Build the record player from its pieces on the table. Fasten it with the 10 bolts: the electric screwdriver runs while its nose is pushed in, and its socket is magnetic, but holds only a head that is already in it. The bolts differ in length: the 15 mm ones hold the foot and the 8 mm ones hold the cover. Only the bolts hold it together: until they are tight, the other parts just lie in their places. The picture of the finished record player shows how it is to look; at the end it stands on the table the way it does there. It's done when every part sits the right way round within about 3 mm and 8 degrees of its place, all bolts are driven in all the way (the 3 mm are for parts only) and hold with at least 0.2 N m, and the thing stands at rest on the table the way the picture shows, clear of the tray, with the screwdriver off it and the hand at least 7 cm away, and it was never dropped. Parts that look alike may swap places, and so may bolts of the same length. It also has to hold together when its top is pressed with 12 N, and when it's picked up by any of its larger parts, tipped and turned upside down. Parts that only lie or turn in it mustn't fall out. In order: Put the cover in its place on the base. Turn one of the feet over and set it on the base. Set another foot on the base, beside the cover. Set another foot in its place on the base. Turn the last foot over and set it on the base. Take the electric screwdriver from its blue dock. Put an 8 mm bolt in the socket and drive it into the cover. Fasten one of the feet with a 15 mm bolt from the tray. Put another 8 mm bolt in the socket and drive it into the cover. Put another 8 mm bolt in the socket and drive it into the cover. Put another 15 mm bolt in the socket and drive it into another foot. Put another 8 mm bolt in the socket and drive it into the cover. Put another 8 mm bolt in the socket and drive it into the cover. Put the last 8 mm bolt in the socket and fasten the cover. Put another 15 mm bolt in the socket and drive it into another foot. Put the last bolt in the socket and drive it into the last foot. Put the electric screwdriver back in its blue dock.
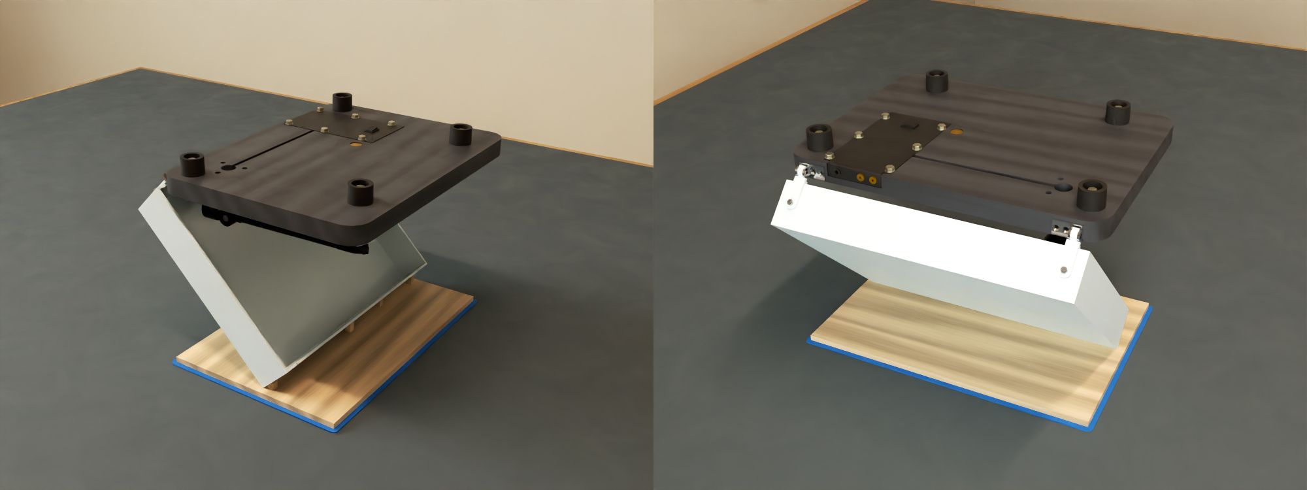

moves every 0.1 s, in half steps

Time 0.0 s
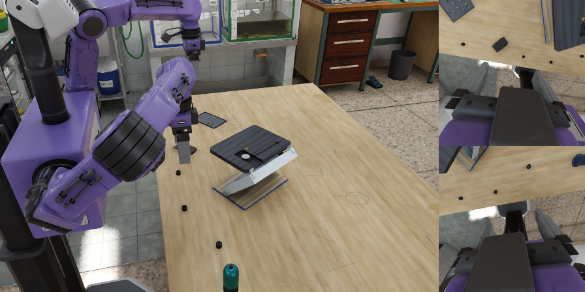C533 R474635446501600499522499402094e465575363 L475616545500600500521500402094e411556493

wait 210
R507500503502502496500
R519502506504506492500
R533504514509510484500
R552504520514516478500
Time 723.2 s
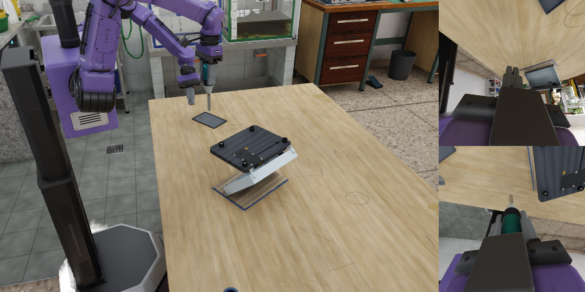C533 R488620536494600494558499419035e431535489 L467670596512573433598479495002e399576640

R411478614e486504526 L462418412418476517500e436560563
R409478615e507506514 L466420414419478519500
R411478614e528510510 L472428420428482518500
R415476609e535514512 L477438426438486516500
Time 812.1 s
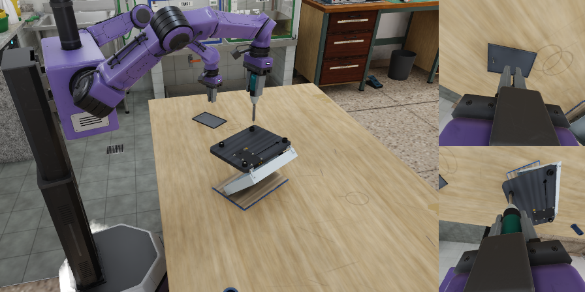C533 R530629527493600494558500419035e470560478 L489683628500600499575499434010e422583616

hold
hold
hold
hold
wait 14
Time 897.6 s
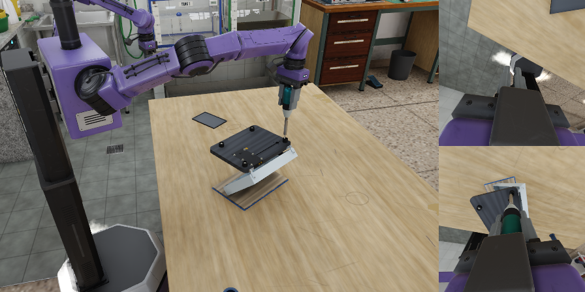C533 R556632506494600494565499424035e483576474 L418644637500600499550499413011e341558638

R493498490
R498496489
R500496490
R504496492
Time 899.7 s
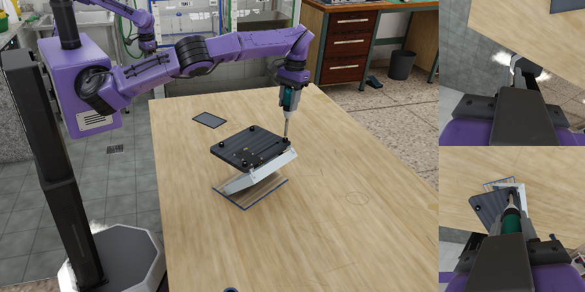C533 R556633505494600494565499424035e483577473 L418644637500600499550499413011e341558638

R499502498
R499502498
R497504499
hold
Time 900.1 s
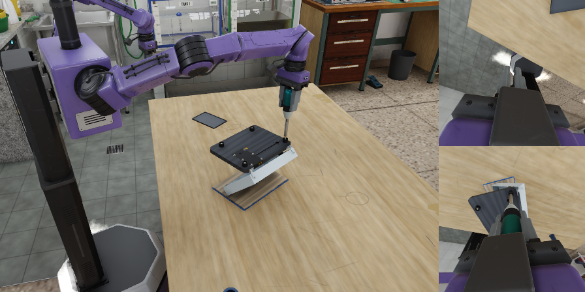C533 R556633505495600494565499424035e483577473 L418644637500600499550499413011e341558638

R500506500
R500498500
hold
hold
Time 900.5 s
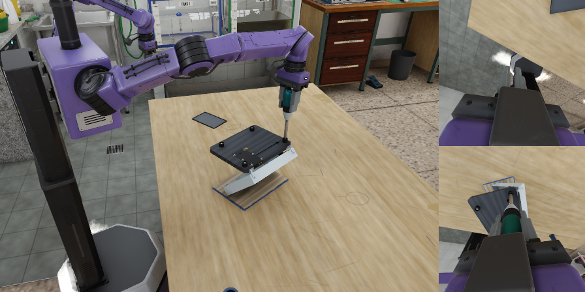C533 R556633505494600494565499424035e483577473 L418645637500600499550499413011e341559638

hold
hold
hold
hold
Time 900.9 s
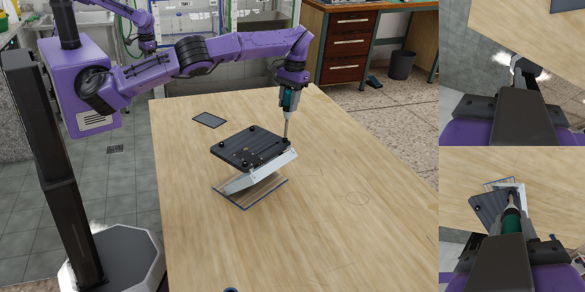C533 R556633505494600494565499424035e483577473 L418644637500600499550499413011e341558638

hold
R500500500
R498502501
R498504501
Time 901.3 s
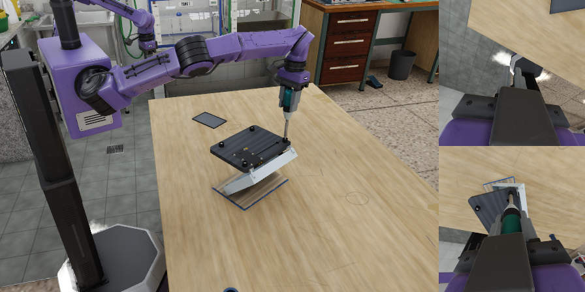C533 R556633505494600494565499424035e483577473 L418644637500600499550499413011e341558638

R498506501
R500506500
R499506498
R497504499
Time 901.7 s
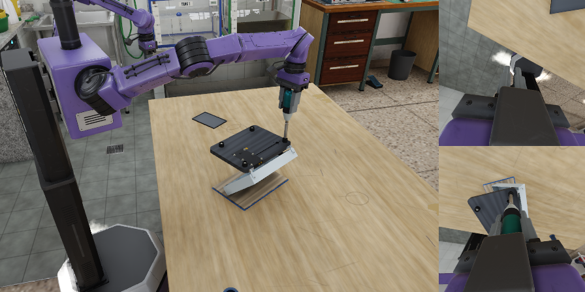C533 R556635505494600494565499424035e483577473 L418644637500600499550499413011e341558638

R497504499
R498504501
hold
hold
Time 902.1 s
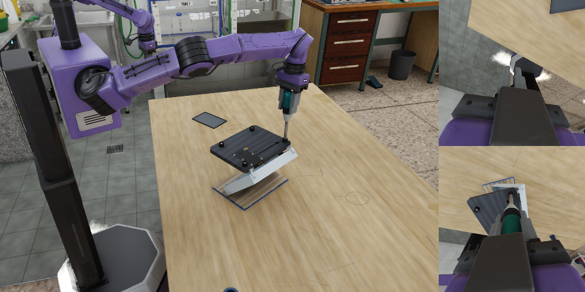C533 R556635505495600494565499424035e483577473 L418644637500600499550499413011e341558638

R500498500
hold
hold
hold
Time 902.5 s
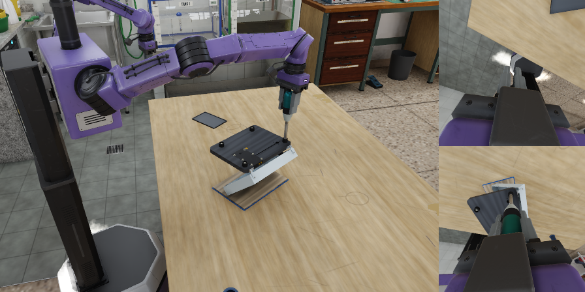C533 R556635505494600494565499424035e483577473 L418644637500600499550499413011e341558638

hold
hold
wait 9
R501500502
R499500503
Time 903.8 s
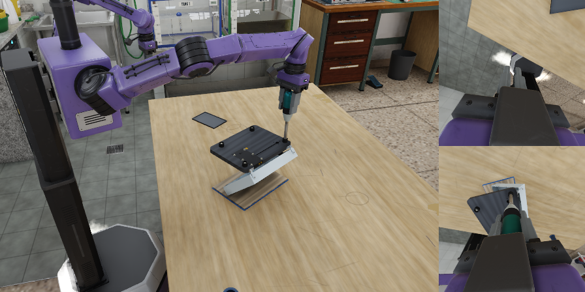C533 R556635505494600494565499424035e483577473 L418644637500600499550499413011e341558638

hold
R497500502
hold
R497500499
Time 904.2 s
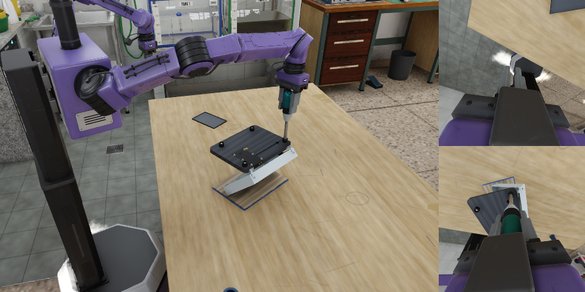C533 R556635506495600494565499424035e483577473 L418644637500600499550499413011e341558638

R499500498
R501500497
R502500499
R503500501
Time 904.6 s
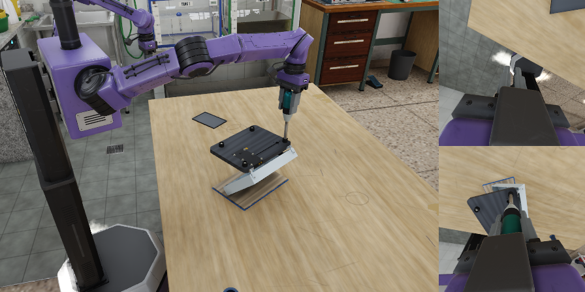C533 R556635505494600494565499424035e483577473 L418644637500600499550499413011e341558638

R502500503
R501500504
R499500506
R495500503
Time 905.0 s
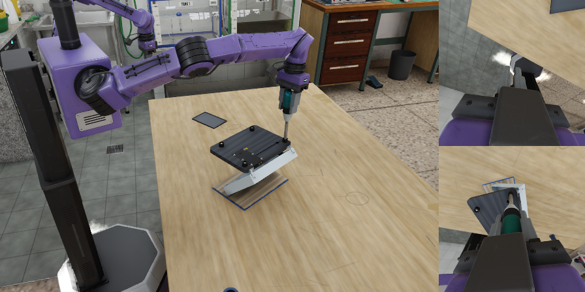C533 R556635506494600493565499424035e484578474 L418644637500600499550499413011e341558638

R496500501
hold
R501500497
hold
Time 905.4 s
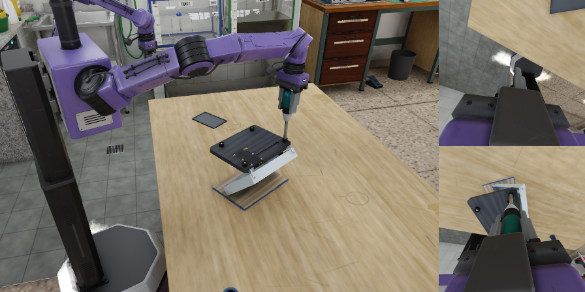C533 R556635506495600494565499424035e483577473 L418644637500600499550499413011e341558638

hold
hold
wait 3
Re486466543
hold
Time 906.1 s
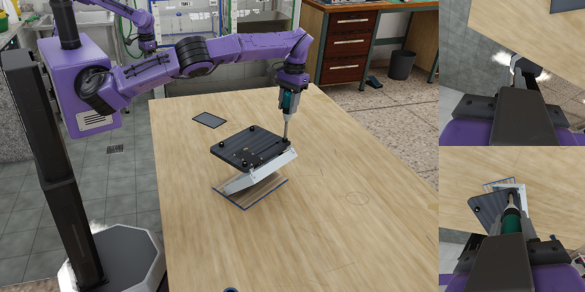C533 R556635506494600494566499425035e483577474 L418644637500600499550499413011e341558638

hold
hold
hold
hold
